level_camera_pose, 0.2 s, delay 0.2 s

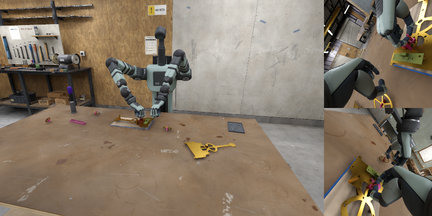R -152 480 1122, 4 100 -5, 88 -6 -47, 0, tips 15 30 90, 16 45 92, 5 37 56, -8 35 50. L -41 456 1066, 6 98 -21, 62 13 77, 8, tips 15 -25 91, 15 -54 92, 5 -36 62, -8 -34 55. Base. Camera 526, 0 34 94, 100 0 0
R462620530504600495588494453000t500500500i500500500m500500500r500500500 L490614516506598479562513577008t500500500i500500500m500500500r500500500 B500500500

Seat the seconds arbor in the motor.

Rt501502499i500498498 Lt500501500i501501500
